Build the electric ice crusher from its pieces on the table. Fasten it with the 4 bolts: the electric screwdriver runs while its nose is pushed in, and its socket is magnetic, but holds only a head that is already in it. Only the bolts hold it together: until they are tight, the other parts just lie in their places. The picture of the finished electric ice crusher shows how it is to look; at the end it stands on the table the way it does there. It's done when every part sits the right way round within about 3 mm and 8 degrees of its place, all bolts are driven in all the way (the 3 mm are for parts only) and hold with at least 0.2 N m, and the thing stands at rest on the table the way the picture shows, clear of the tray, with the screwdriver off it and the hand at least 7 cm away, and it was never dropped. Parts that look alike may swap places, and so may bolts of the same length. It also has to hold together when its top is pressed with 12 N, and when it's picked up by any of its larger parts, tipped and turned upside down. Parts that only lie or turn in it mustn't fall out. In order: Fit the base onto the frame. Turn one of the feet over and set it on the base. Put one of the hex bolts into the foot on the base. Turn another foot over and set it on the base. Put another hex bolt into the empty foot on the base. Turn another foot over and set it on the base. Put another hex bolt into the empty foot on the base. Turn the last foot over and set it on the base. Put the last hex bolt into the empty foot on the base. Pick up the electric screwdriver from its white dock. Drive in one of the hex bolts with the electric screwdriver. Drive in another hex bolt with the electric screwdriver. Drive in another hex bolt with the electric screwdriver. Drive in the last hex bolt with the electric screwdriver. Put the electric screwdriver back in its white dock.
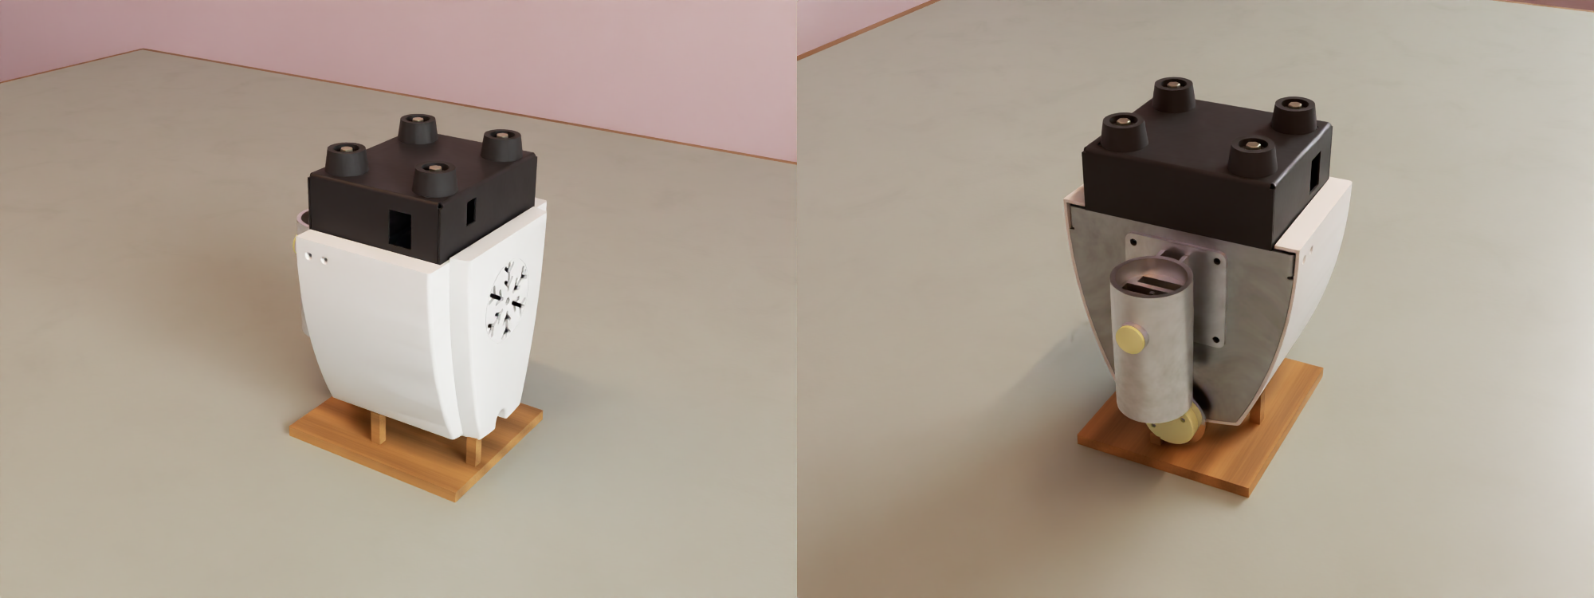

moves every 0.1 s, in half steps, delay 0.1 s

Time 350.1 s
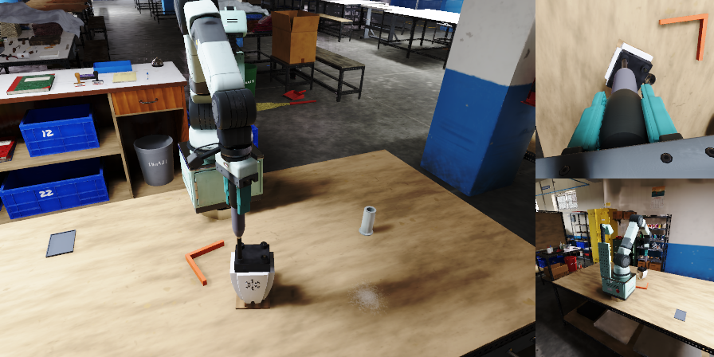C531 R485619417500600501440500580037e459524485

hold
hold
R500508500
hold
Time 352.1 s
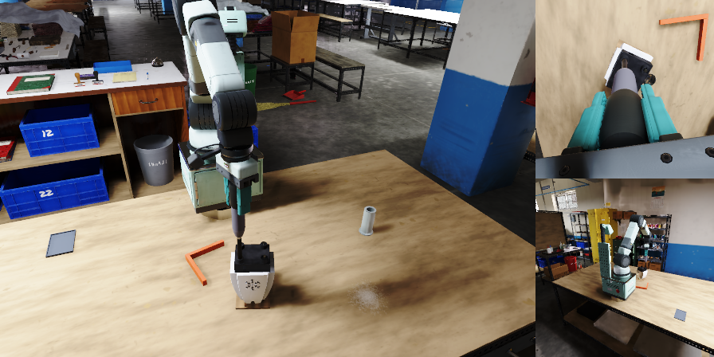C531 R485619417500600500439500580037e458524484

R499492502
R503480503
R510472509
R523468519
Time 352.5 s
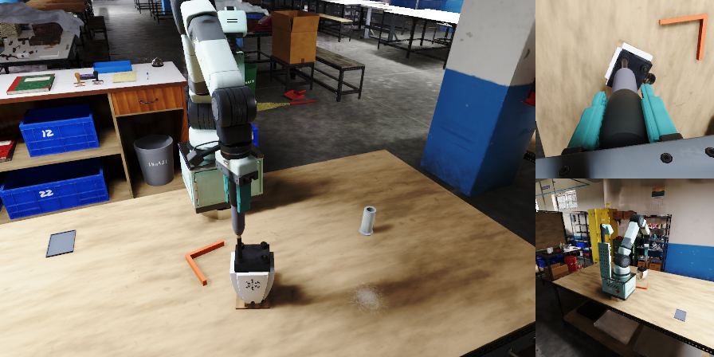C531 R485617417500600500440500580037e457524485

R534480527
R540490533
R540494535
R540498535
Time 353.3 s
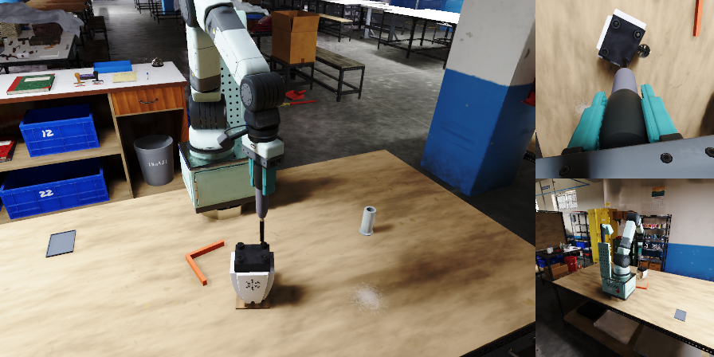C531 R500614429500600500440500580037e461520492

R510500509
R505500504
hold
hold
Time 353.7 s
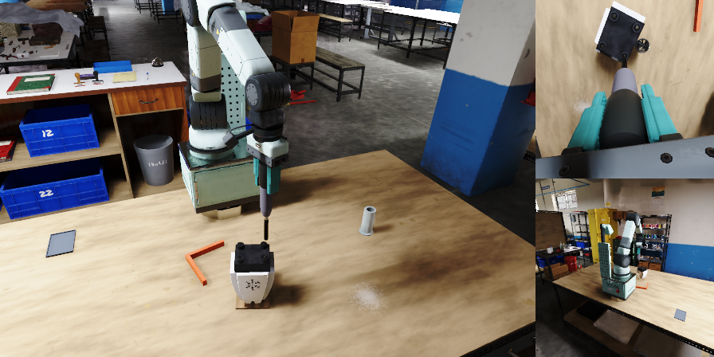C531 R502615431500600500440500580037e462520493

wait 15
R496500499
R492502498
R490502497
R493502496
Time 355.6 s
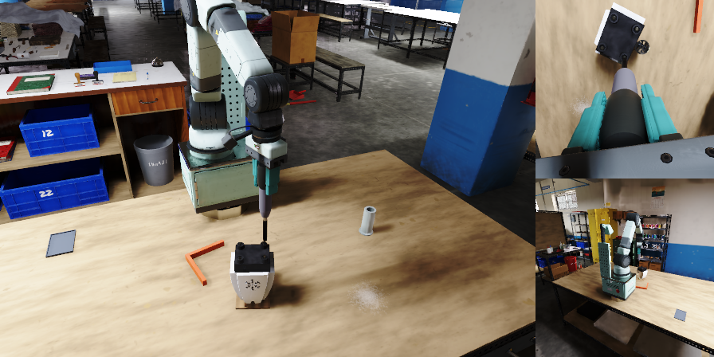C531 R501615430500600500440500580037e462520492

R497502497
R498502499
hold
R498500499
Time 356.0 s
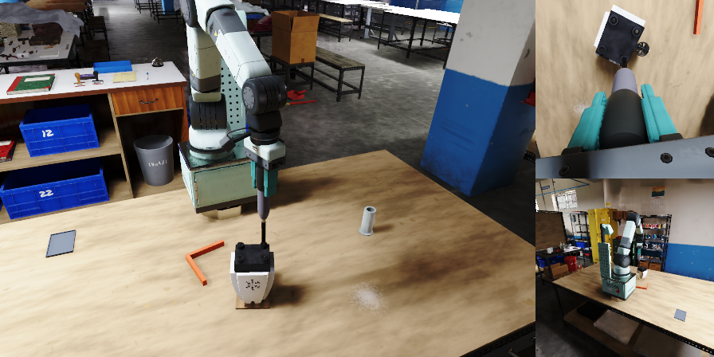C531 R500616430500600500440500580037e462520492

R500500500
R500502500
hold
hold
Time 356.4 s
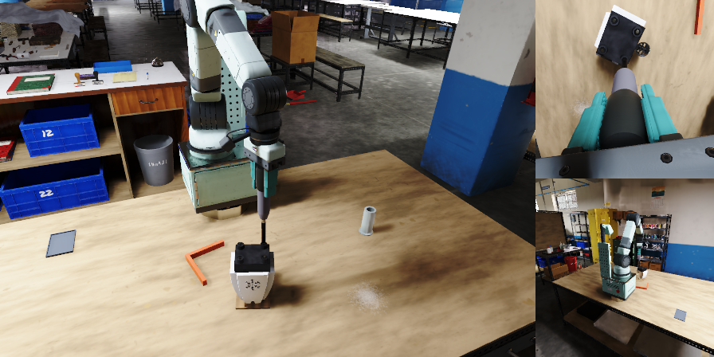C531 R500616430501600500440501580037e462520492

R500500500
R502500499
hold
hold
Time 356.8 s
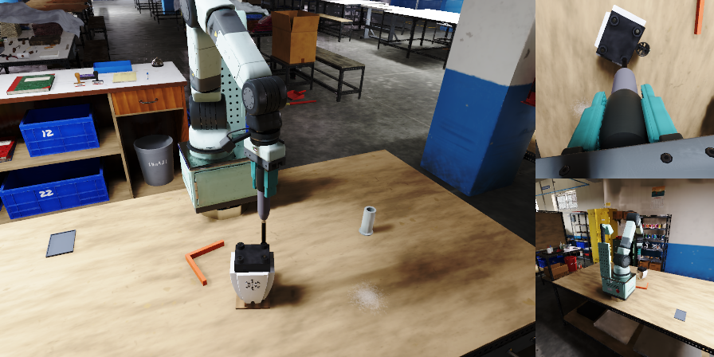C531 R500616430500600500440500580037e462520492

R500498500
hold
hold
hold
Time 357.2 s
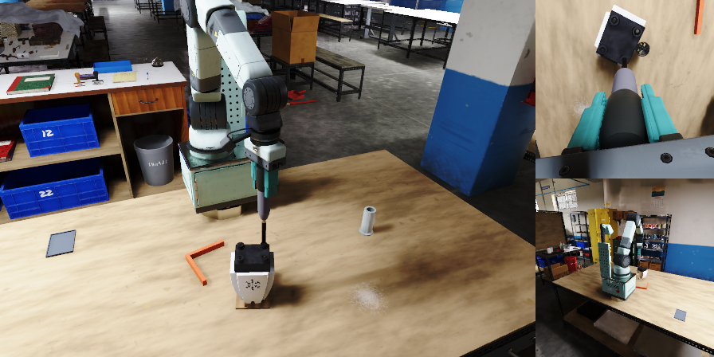C531 R500616430500600500440500580037e462521492

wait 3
R500500500
R500504500
R500506500
R499508502
hold
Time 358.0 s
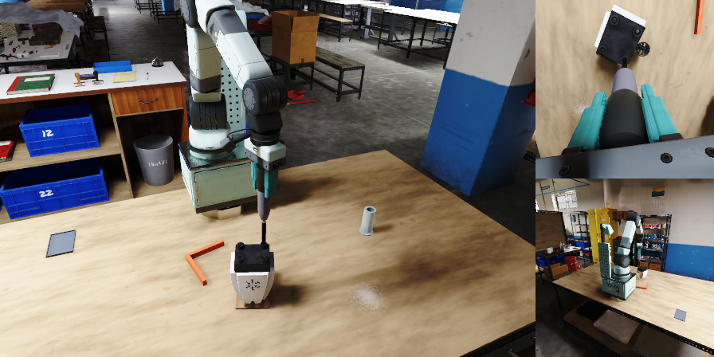C531 R500617430500600500440500580037e462521491

hold
hold
R500506500
hold
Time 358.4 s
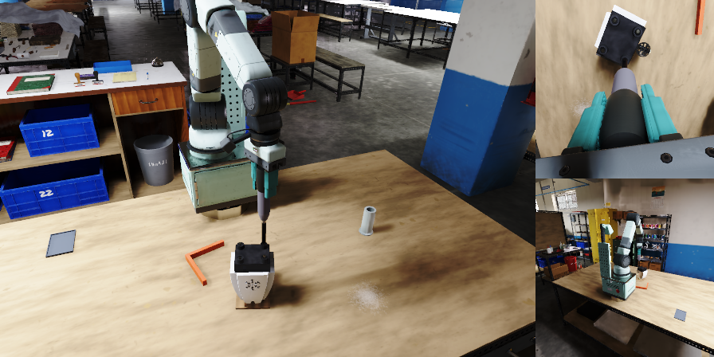C531 R500617430500600500440500580037e462521492

R499508502
hold
hold
hold
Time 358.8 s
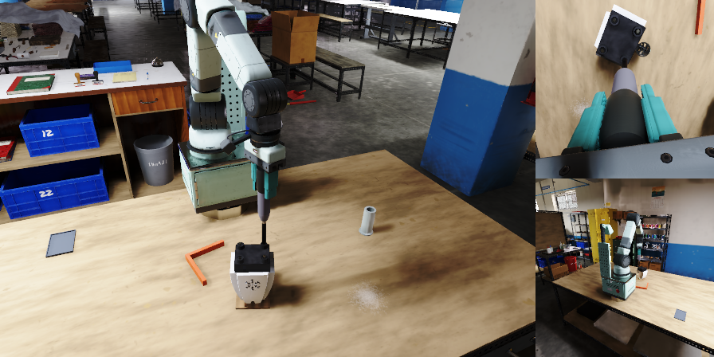C531 R500617430501600500440500580037e462521491

hold
hold
hold
hold
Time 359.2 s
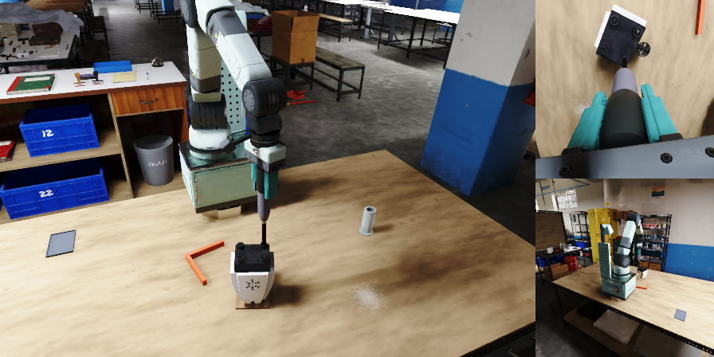C531 R500617430501600500440500580037e462521491

R500506500
hold
R499506502
R499506502
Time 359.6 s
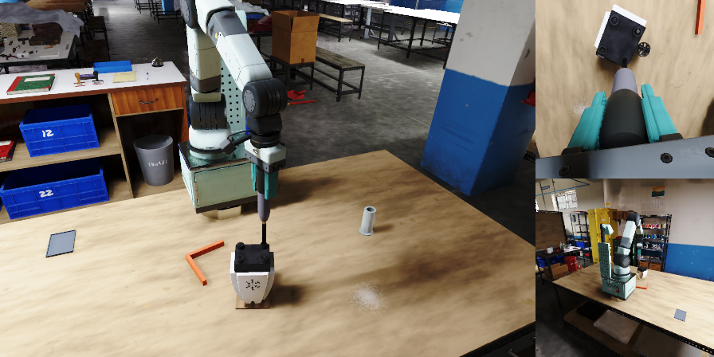C531 R500618430500600500440500580037e462521491

hold
hold
R499508502
hold
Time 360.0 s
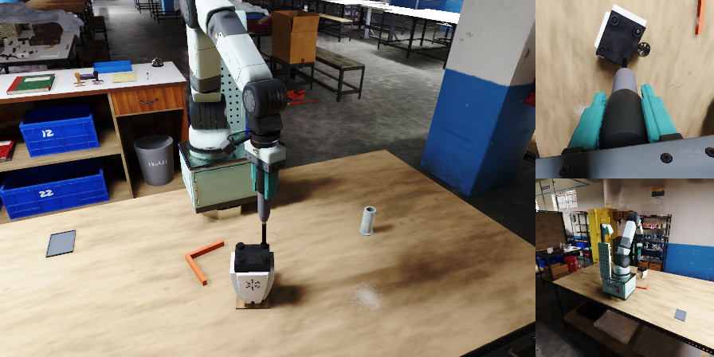C531 R500618430500600500439500580037e462521491

hold
hold
hold
hold
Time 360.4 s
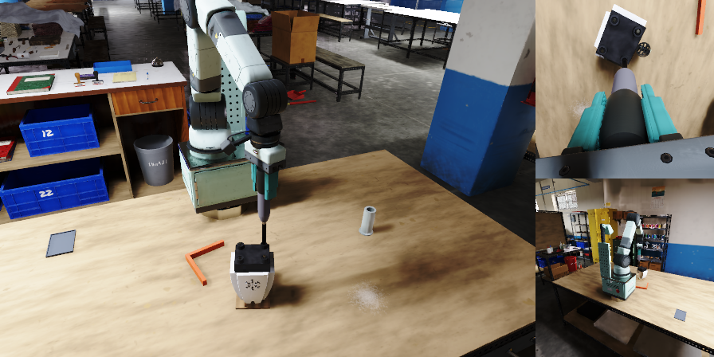C531 R500618430500600500439500580037e462521491

hold
R500508500
hold
hold
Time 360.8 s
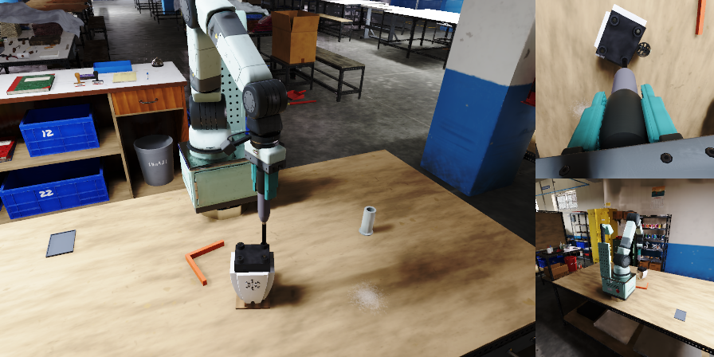C531 R500618430500600500439500580037e462521491

hold
R499506502
hold
hold
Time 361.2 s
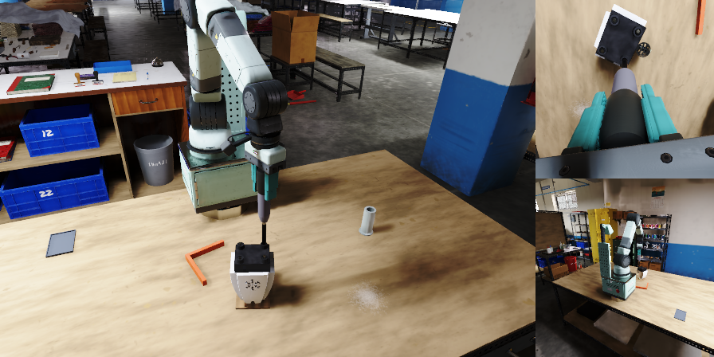C531 R500618430500600500439500580037e462521491

hold
R499508502
hold
hold
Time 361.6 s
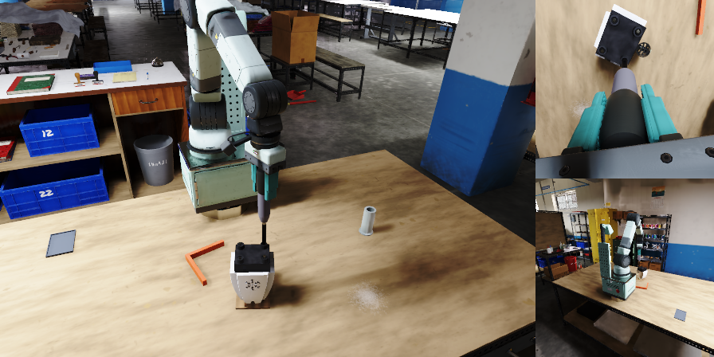C531 R500618430500600500439500580037e462521491

hold
hold
hold
hold
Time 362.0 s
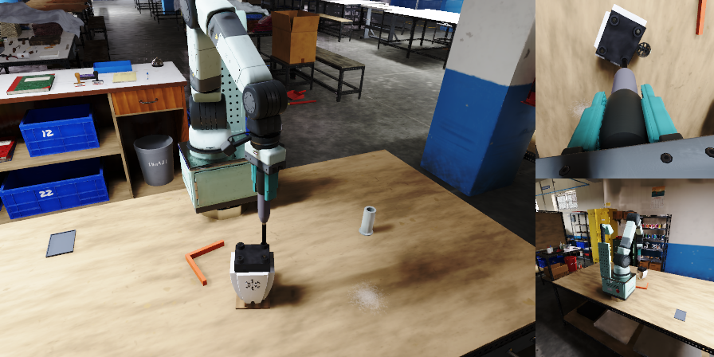C531 R500619430500600500439500580037e462521491

hold
R499508502
hold
hold
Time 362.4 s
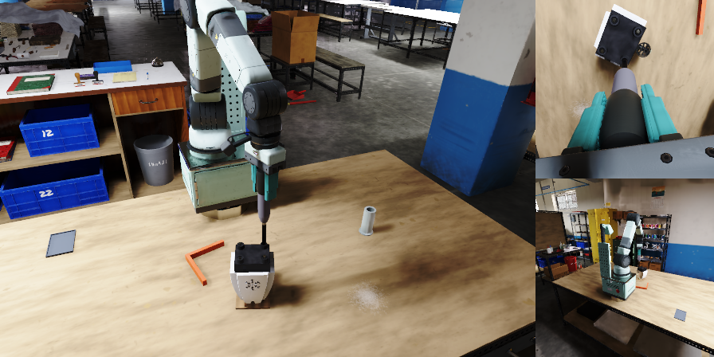C531 R500619430500600500439500580037e462521491

hold
hold
hold
hold
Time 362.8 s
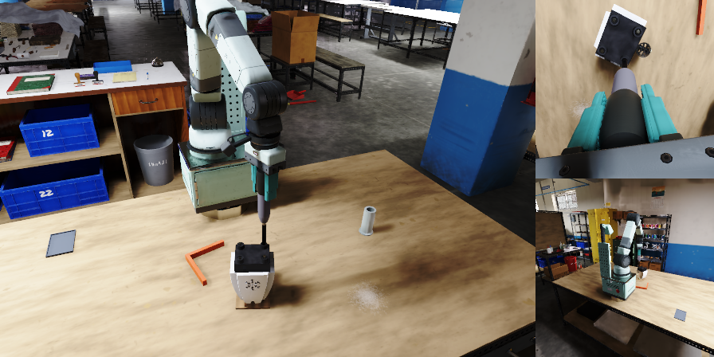C531 R500619430500600500439500580037e462521491

R500508500
hold
hold
hold
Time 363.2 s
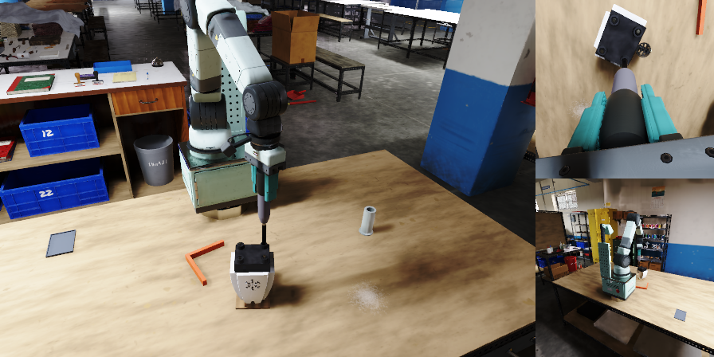C531 R500619430500600500439500580037e462521490

hold
hold
hold
R499508502
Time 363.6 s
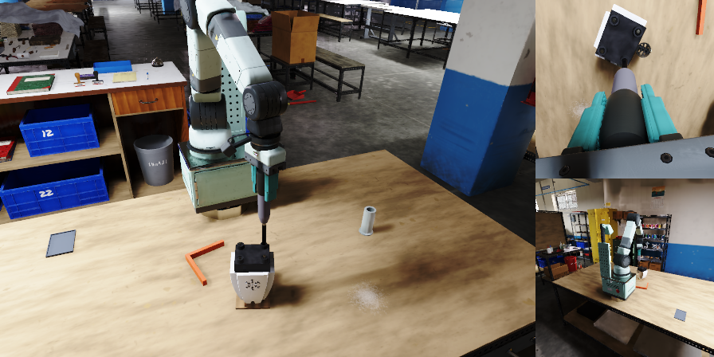C531 R500619430500600500439500580037e462521490

hold
hold
hold
hold
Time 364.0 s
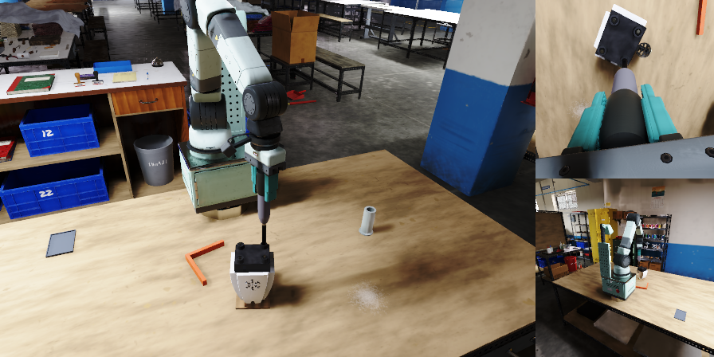C531 R500619430500600500439500580037e462521490

hold
hold
hold
hold
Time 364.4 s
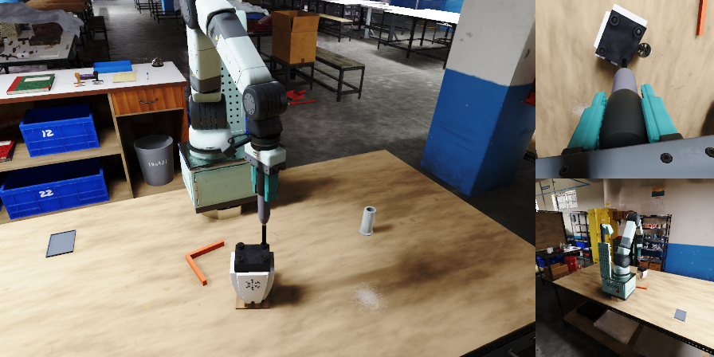C531 R500619430500600500439500579037e462521490

hold
hold
hold
hold
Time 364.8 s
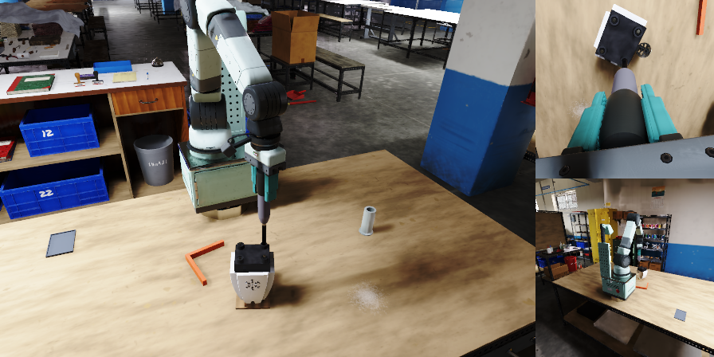C531 R500619430500600500439500580037e462521490

hold
R499502502
R500494500
R499480498
R501470490
R504468474
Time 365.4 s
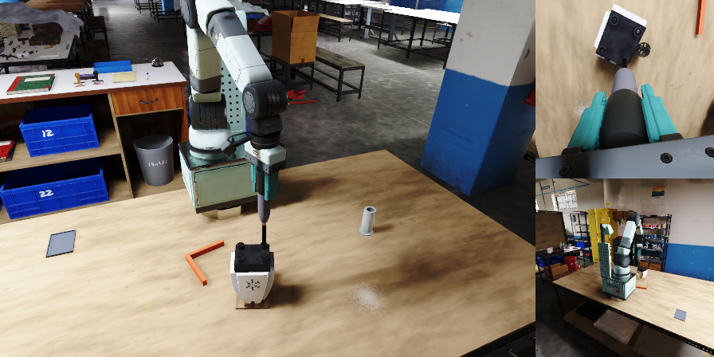C531 R500618430501600500440500580037e462521491

R506480458
R507494456
R506500464
R505504475
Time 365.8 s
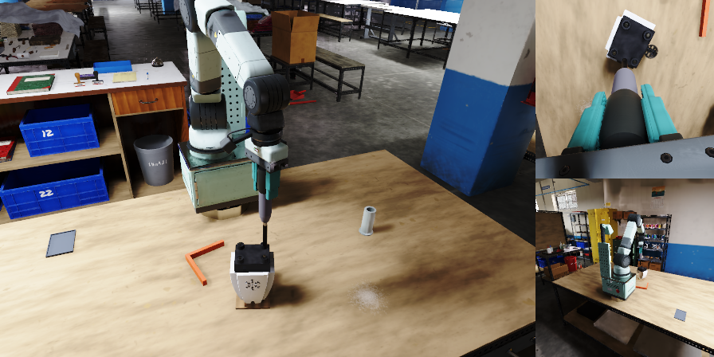C531 R501614422500600500440500580037e462523487

R503502484
R503502490
R501500496
hold
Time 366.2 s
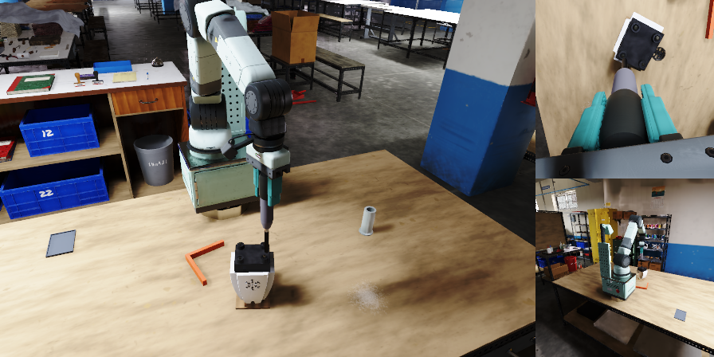C531 R502615419500600500440500580037e463525483

hold
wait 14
R499500498
R495500494
R492502493
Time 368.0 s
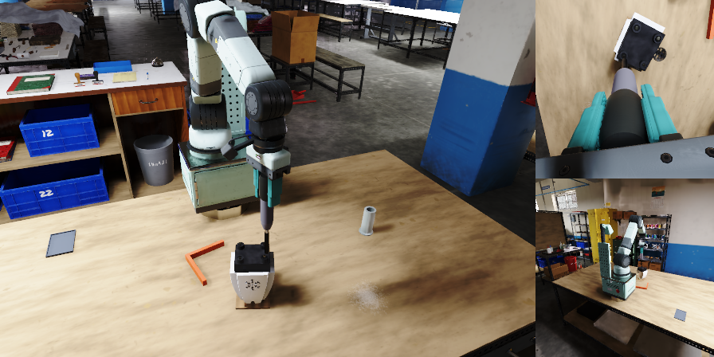C531 R502615418500600500439500580037e463525483

R493502496
R495504496
hold
R498502499
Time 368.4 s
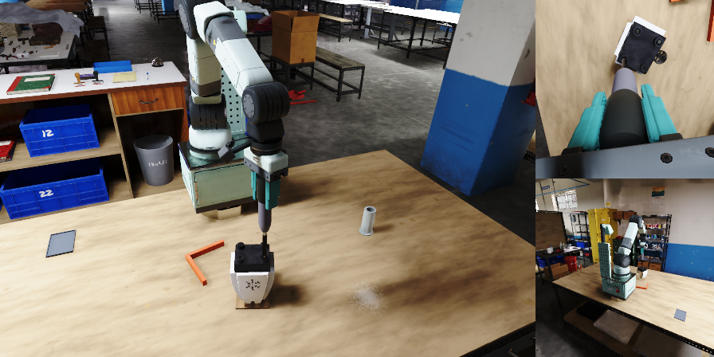C531 R501616417500600500439500580037e463525482

hold
R500500500
R500500500
R500502500
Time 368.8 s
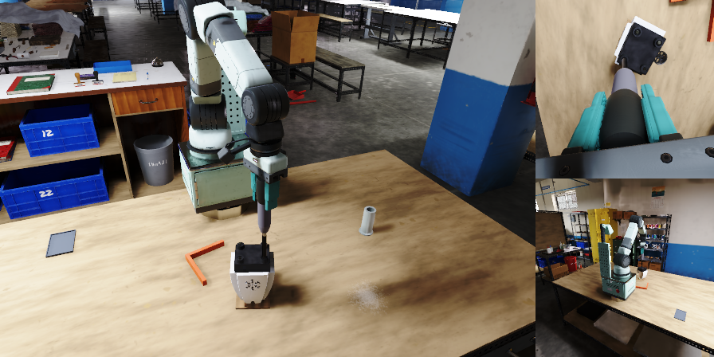C531 R500617417500600500440500580037e463526482

hold
R500500500
R500500500
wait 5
R500502500
R500504500
R500506500
hold
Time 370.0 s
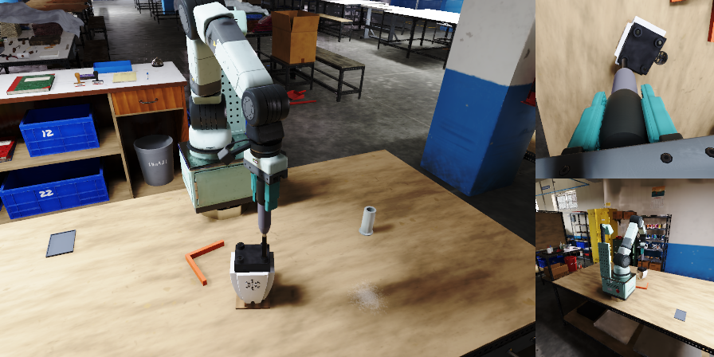C531 R500617417500600500440500580037e463526482

R500506500
hold
R500506500
R500506500
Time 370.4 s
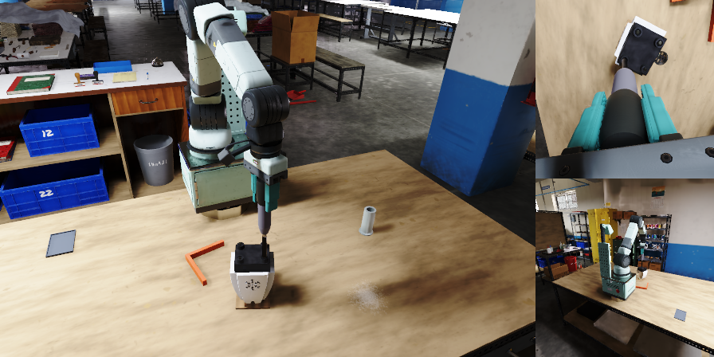C531 R500617417500600500440500580037e463526482

hold
R500506500
hold
hold
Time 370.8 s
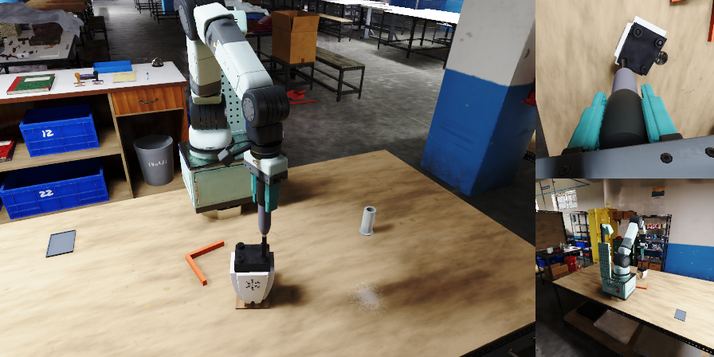C531 R500618417500600500440500580037e463526482

hold
R500506500
hold
hold
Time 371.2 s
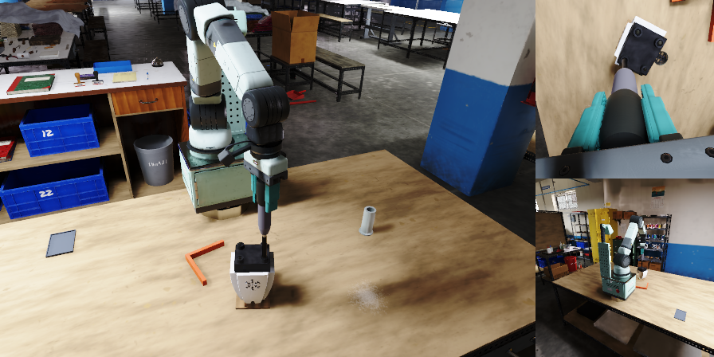C531 R500618417500600500440500580037e463526481

hold
R500506500
hold
hold
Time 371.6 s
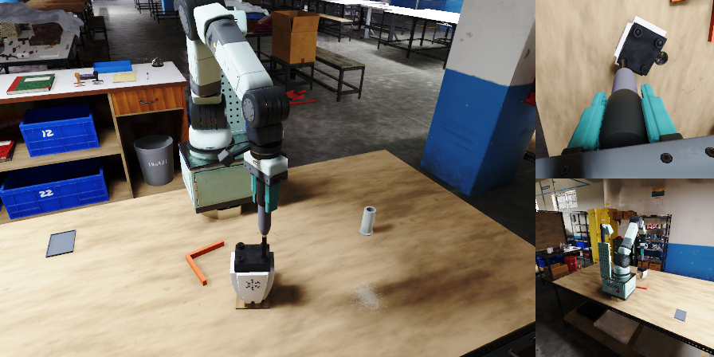C531 R501618417500600500439500580037e463526481

R500506500
hold
hold
R499506502
